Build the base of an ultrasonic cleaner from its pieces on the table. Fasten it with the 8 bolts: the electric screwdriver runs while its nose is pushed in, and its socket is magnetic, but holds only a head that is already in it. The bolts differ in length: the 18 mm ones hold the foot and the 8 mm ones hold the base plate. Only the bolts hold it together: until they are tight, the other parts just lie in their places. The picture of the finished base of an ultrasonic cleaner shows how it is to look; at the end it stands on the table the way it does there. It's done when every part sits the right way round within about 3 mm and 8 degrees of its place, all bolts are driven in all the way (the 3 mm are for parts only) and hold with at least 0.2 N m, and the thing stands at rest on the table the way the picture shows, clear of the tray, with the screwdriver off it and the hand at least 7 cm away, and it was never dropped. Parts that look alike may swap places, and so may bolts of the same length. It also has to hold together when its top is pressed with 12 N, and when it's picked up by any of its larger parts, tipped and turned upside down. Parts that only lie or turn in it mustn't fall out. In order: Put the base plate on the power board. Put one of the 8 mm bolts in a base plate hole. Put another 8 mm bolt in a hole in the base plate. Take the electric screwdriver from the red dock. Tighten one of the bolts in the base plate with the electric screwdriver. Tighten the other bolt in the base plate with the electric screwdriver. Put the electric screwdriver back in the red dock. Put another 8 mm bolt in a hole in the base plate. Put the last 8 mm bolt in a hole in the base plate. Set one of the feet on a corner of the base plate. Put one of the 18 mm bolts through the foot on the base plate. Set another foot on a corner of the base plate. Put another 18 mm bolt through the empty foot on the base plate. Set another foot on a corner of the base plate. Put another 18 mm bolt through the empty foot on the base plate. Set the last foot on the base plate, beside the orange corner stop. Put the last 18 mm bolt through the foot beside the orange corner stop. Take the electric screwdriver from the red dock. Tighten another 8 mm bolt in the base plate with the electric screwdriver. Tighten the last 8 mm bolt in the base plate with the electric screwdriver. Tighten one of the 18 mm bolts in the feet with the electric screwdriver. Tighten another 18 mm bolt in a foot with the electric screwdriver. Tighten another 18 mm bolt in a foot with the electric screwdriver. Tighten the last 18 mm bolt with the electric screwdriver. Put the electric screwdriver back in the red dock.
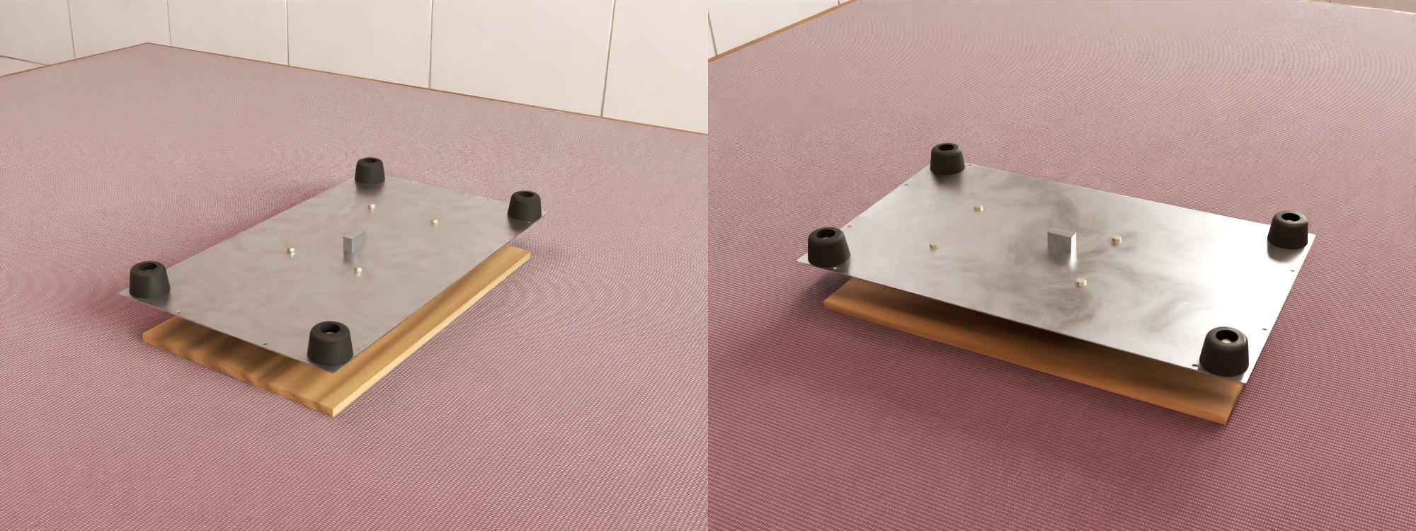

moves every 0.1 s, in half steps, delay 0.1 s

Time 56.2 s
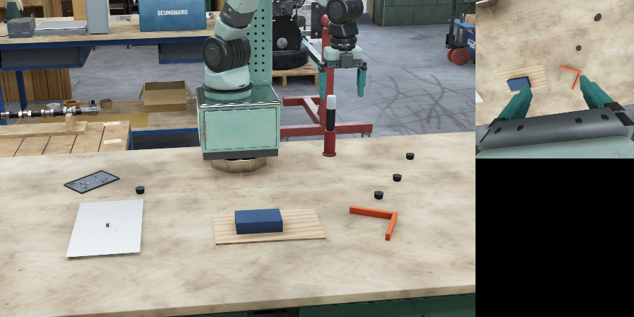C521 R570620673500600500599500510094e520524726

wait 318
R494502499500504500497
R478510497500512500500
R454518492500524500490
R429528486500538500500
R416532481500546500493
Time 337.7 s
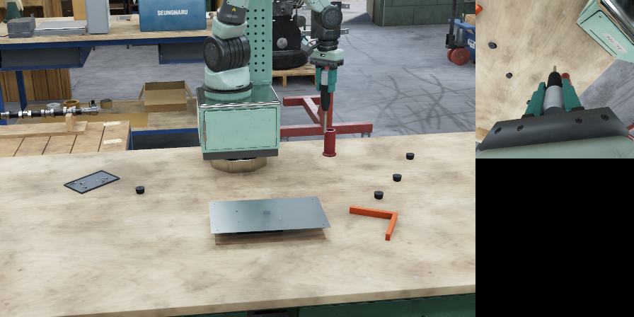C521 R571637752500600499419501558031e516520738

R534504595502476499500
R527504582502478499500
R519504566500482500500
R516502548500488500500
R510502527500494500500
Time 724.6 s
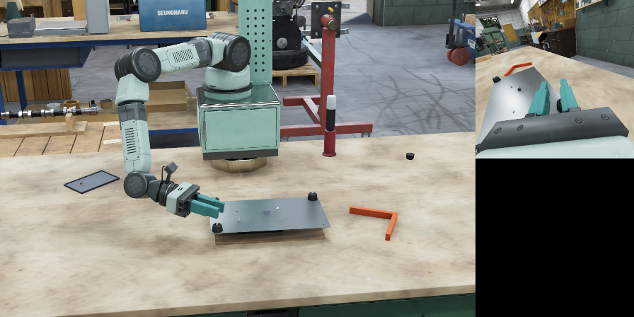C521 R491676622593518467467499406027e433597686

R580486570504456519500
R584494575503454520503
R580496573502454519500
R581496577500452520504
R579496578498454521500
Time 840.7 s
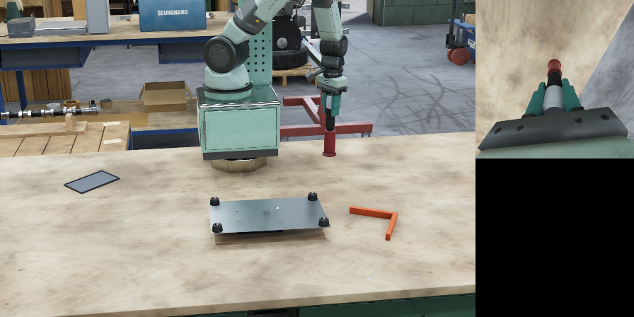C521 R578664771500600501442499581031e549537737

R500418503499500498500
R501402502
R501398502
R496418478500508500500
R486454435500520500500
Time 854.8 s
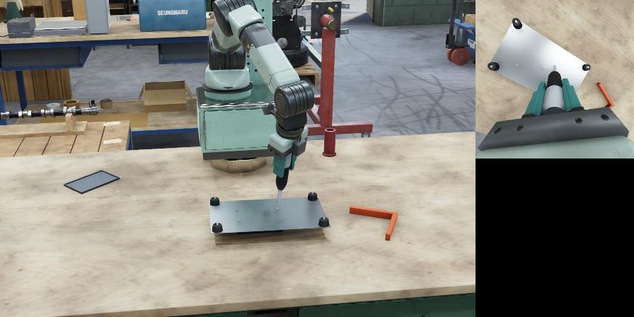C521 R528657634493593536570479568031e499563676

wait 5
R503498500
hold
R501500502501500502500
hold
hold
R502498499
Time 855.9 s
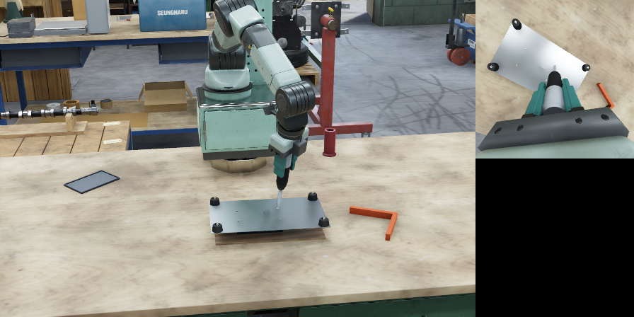C521 R529657634492593536571480568031e500563676

hold
hold
hold
hold
Re511494504
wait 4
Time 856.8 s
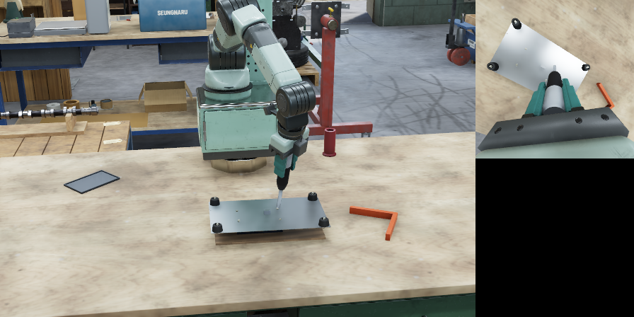C521 R529657634492593536571480568031e501563676

hold
hold
hold
R500498500
hold
hold
hold
hold
R497498500
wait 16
R500500500
hold
R500500500
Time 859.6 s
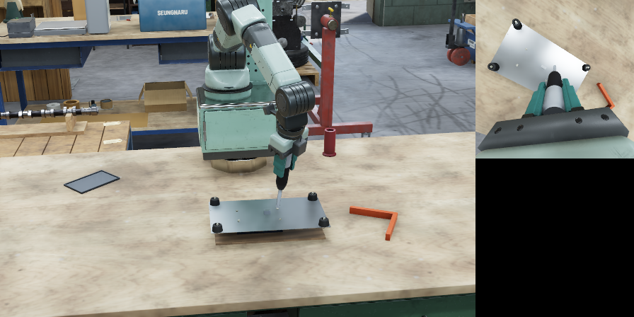C521 R529657634492593536571480568031e501563676

R500500500
hold
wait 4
Re512496503
hold
hold
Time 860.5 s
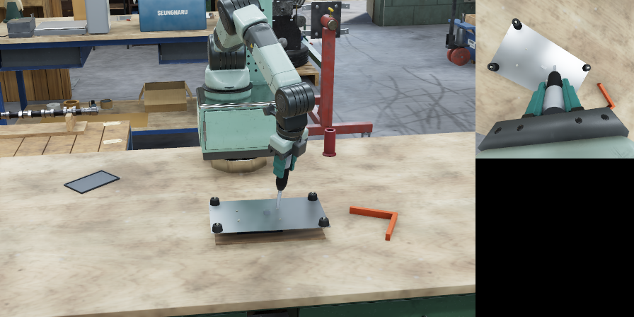C521 R529658634492593536571480568031e502562676

R500500500
hold
hold
R500500500
R500502503
hold
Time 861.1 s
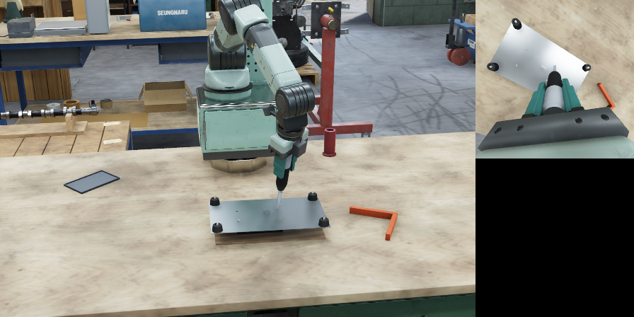C521 R529658634492593536571480568031e503562677

hold
R500500500
hold
hold
hold
hold
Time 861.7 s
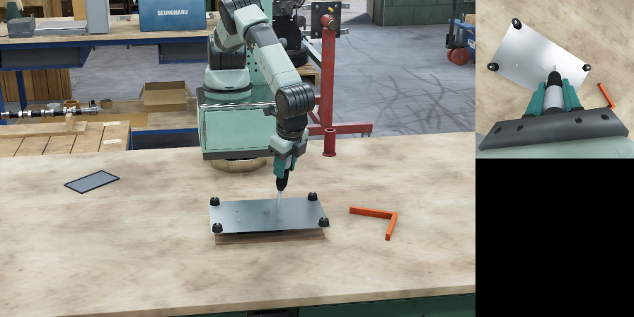C521 R529658634492593536571480568031e503562677

hold
hold
hold
hold
hold
hold
hold
Re514496505
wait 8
R500498503497500500500
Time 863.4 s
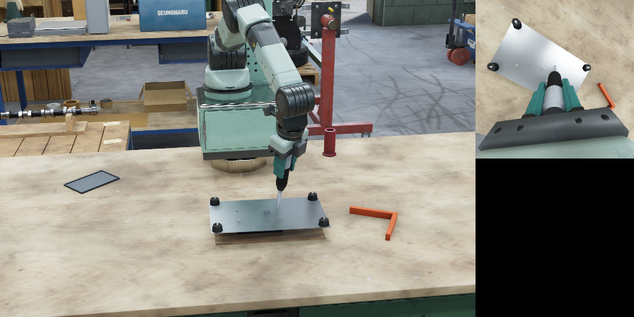C521 R529658634492593536571480568031e505562677

R498492517486500495500
R493488530475498494500
R492490536472496493500
R491490534472496493500
R491494532477498492500
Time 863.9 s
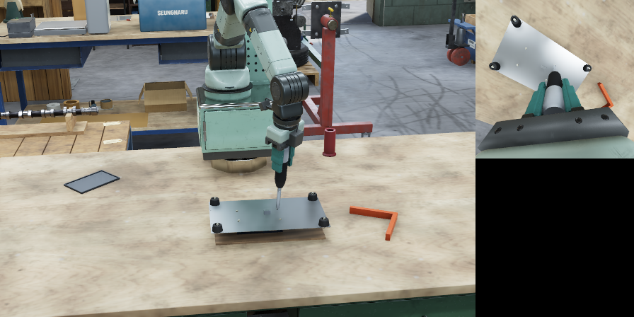C521 R528656640495598521569488572031e502549685

R493496528478498494500
R495498524482498496500
R496498521485498496500
R497500512493500498500
hold
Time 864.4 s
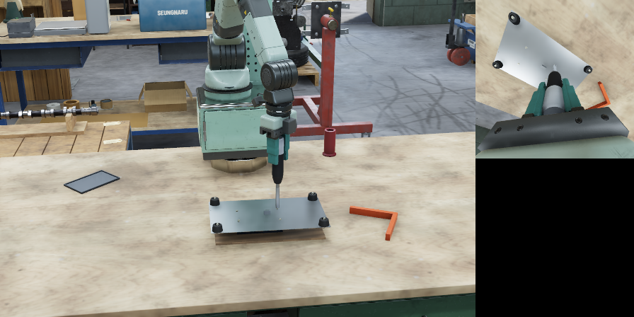C521 R526655647500600501567500574031e500537696

hold
hold
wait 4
R500498500
hold
hold
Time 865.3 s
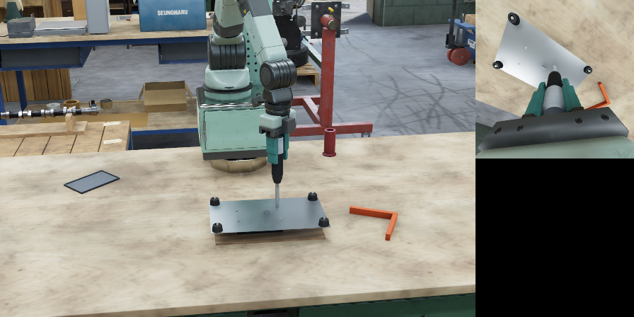C521 R526655647500600500567500574031e500537697

R500500500
hold
hold
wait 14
R500504500
R500508500
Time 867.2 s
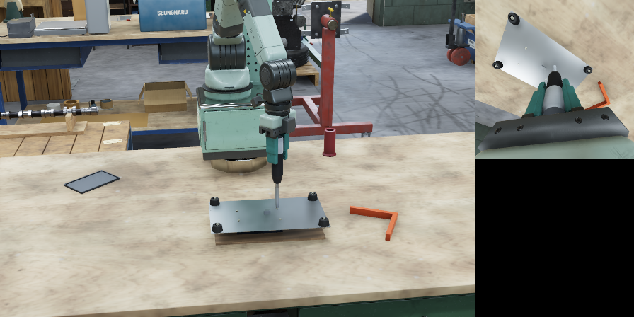C521 R526655647500600500567500574031e500537697

R500510500
R500508500
R501508502
R500508500
hold
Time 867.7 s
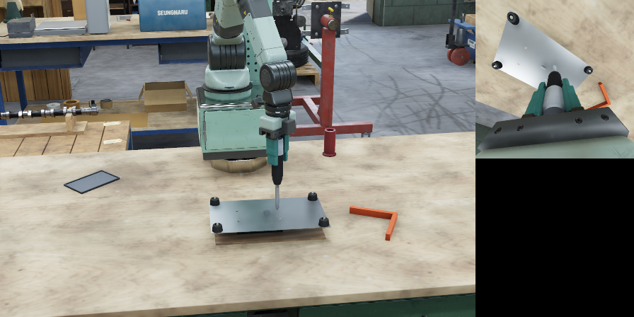C521 R526656647500600500567500574031e500538696

R500506500
hold
R500508500
hold
hold
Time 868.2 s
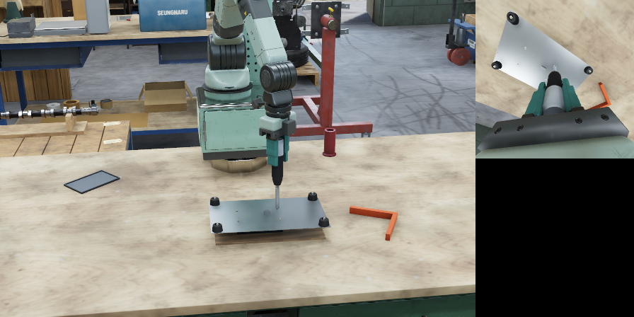C521 R526657647500600500567500574031e500538696

hold
R500508500
hold
hold
hold
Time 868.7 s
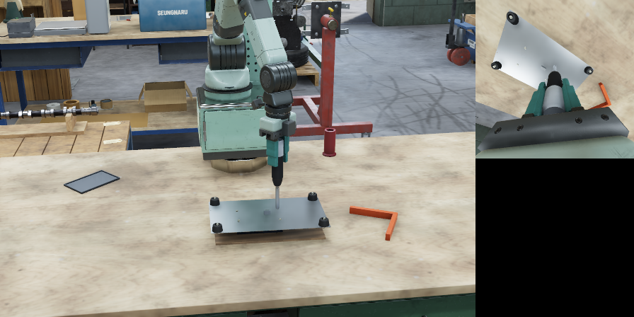C521 R526657647500600500567500574031e500538696

R500508500
hold
hold
R498508501
hold
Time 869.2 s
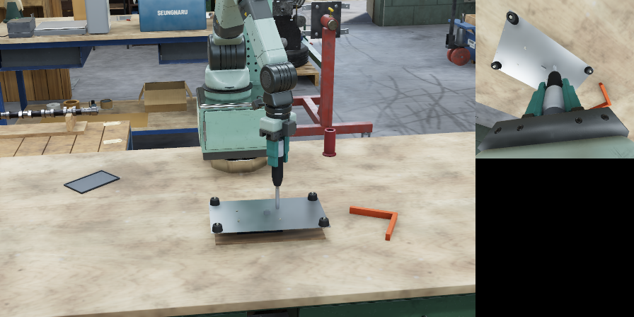C521 R526657647500600500567500574031e500538696

hold
R500508500
hold
hold
hold
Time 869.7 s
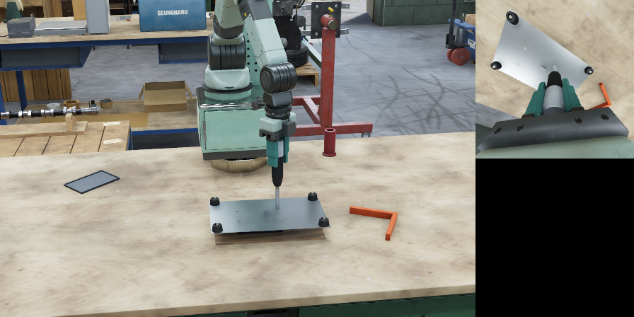C521 R526657647500600500567500574031e500538695

R500508500
hold
R500508500
hold
hold
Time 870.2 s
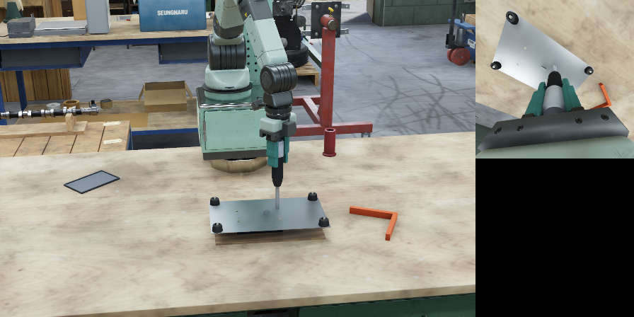C521 R526658647500600500567500574031e500538695

R498508501
hold
hold
R500510500
hold
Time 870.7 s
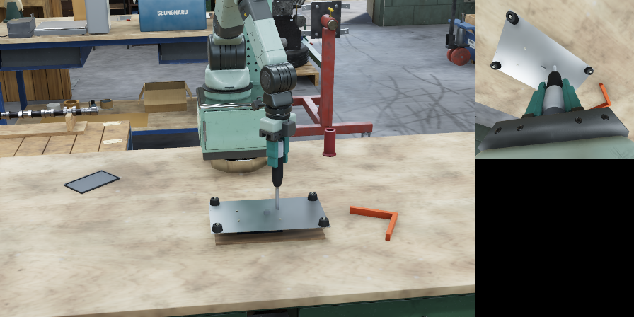C521 R526658647500600500567500574031e500538695

R500508500
hold
hold
hold
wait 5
Re516502501
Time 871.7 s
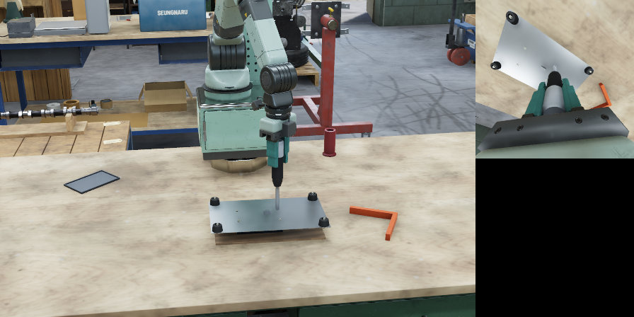C521 R526658647500600500567500574031e500538695

hold
hold
hold
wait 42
R498492501
R498466501
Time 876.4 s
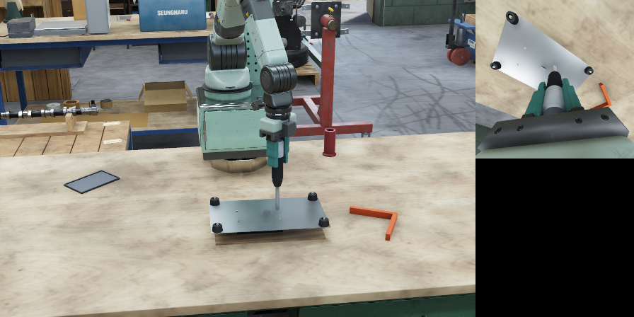C521 R526657647500600500567500574031e502538696

R483456488
R458458464
R436474448
R423490441
R425504444
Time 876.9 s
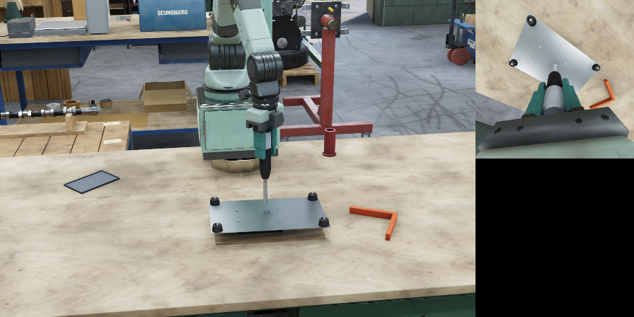C521 R513649638500600500567499574031e494537696

R431510449
R451508462
R468502474
R484500485
hold
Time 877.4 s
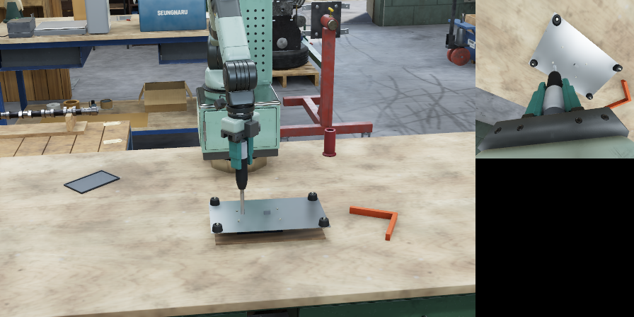C521 R501651628500600500567500574031e488542691

hold
hold
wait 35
R497502502
R492510506
R490512507
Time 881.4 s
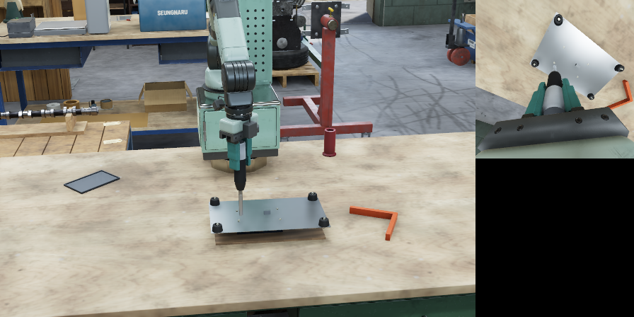C521 R500652629500600500567500574031e488542691

R492508506
R498506504
R500506503
R500504500
R500502500
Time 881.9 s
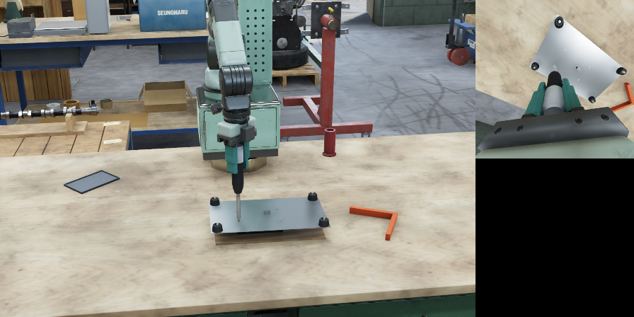C521 R499654630500600500567500574031e488542691

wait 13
R500500500
hold
R500502500
hold
R500500500
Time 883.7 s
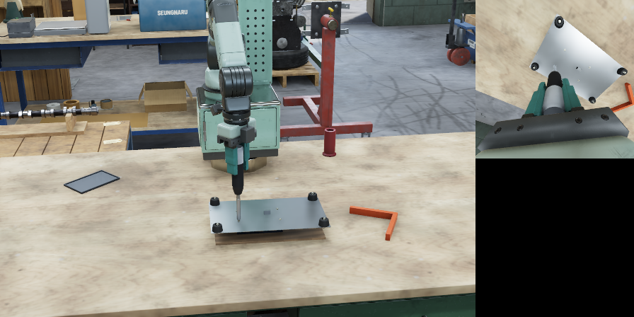C521 R499655630500600500567500574031e488543690

R500500500
hold
R500500500
R500500500
R500502500
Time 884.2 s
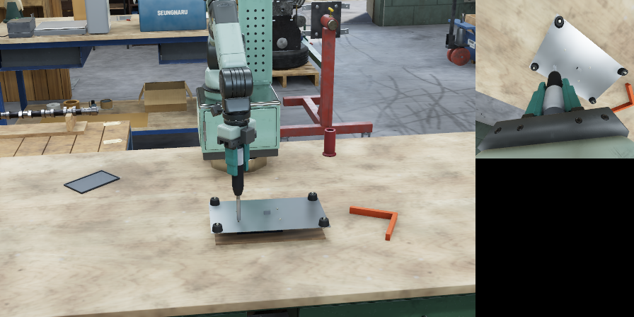C521 R499655630500600500567500574031e488543690

hold
R500500500
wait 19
R500506500
R500510500
R500510500
R500508500
R500508500
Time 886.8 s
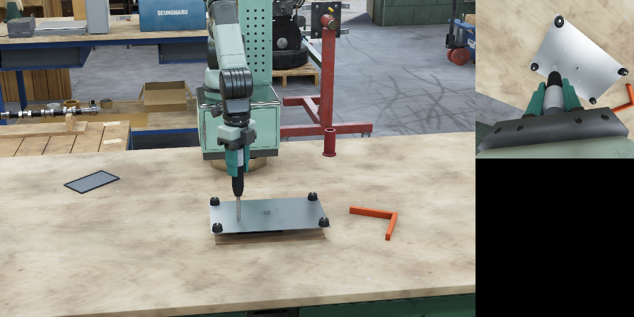C521 R499656630500600501567500574031e488544689

R500508500
R500508500
R500508500
R500508500
R500508500
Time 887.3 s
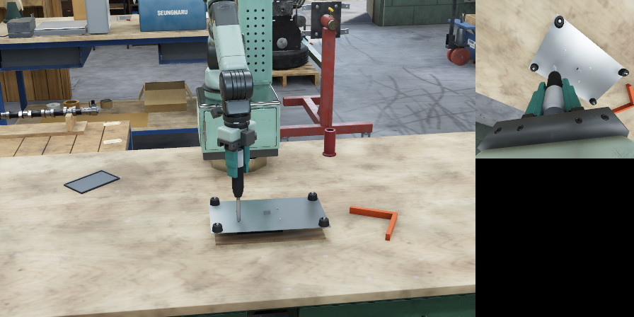C521 R499657630500600501567499574031e488544689

R500508500
hold
R500508500
R500510500
hold
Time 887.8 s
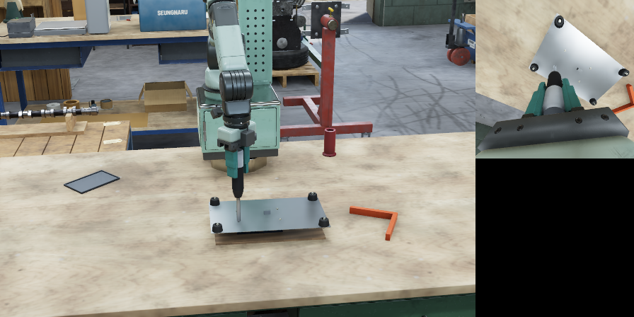C521 R499657630500600501567499574031e488544689

hold
hold
hold
hold
hold
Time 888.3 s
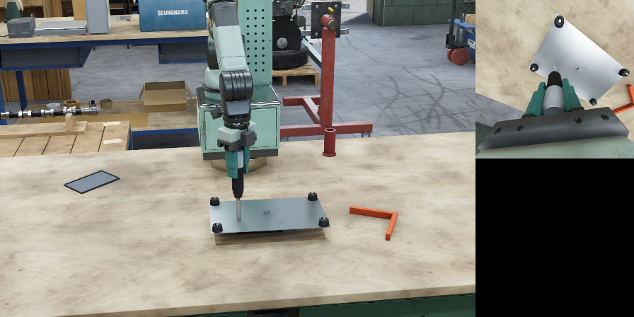C521 R499657630500600501567499574031e488544689

R500510500
hold
hold
R500508500
hold
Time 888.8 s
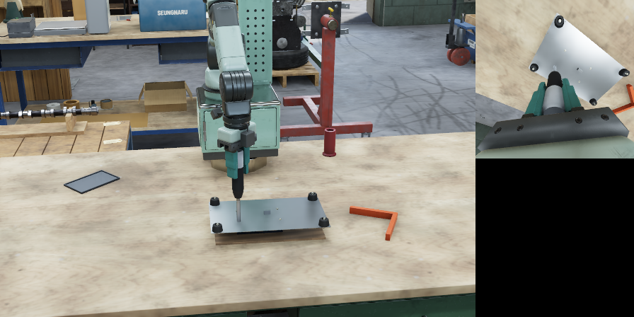C521 R499657630500600501567499574031e488544689

R500508500
R500510500
hold
hold
hold
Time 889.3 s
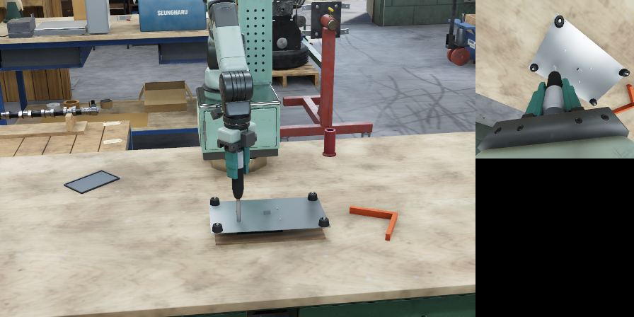C521 R499658630500600501567499574031e488544689

hold
hold
hold
hold
R500510500
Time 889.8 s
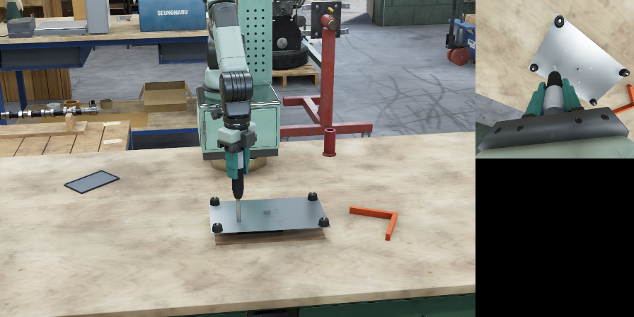C521 R499658630500600501567500574031e488544689

hold
hold
hold
R500508500
hold
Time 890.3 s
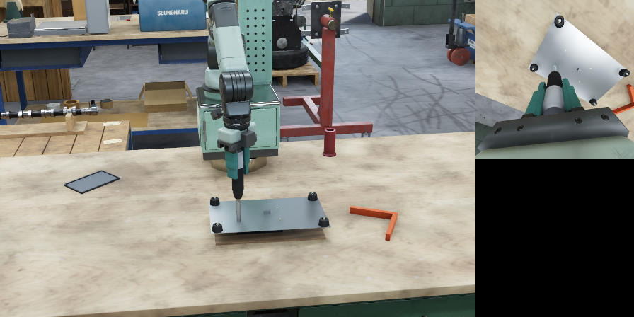C521 R499658630500600501567499574031e488544689

R500510500
hold
hold
hold
hold
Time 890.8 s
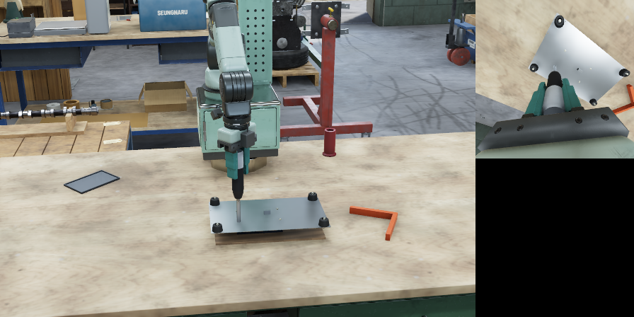C521 R499658630500600501567499574031e488544689

hold
hold
hold
hold
hold
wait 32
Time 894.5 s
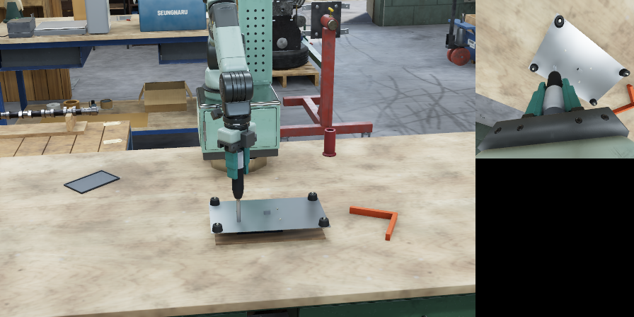C521 R499658630500600501567499574031e488544689

hold
hold
hold
hold
hold
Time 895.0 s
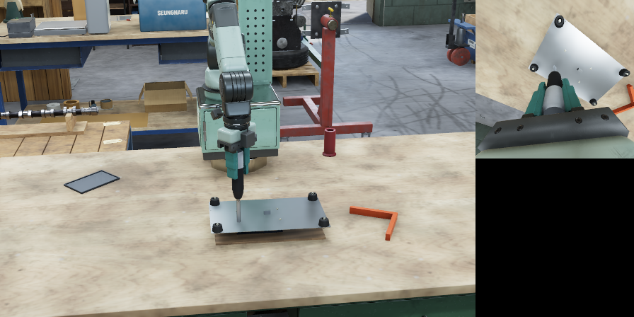C521 R499658630500600501567499574031e488544689

hold
hold
hold
hold
hold
R500496500
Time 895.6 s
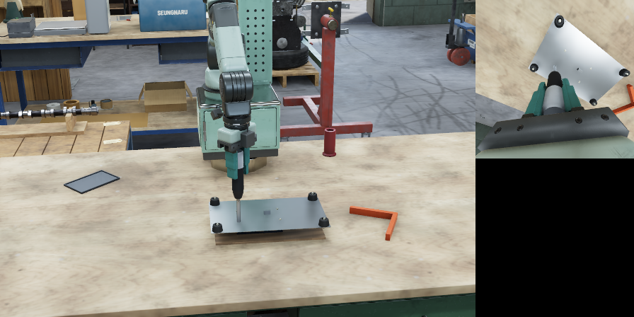C521 R499658630500600501567499574031e488544689

R500474500
R490456490
R474442472
R460454457
R454476449
